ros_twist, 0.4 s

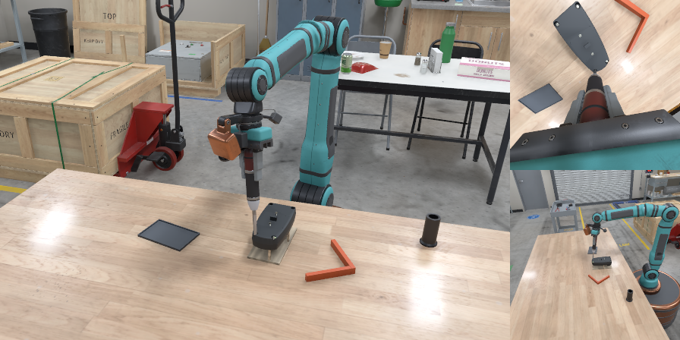R 591 -92 231, 18 11 -98, 43 89 18, 32. Camera 1648 191 787, -87 -22 -44, -26 97 1

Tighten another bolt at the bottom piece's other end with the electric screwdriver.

twist: {linear: {x: 0.062, y: -0.011, z: 0.003}, angular: {x: 0.05, y: 0.38, z: 0.03}}
gripper: {position: 0.000}
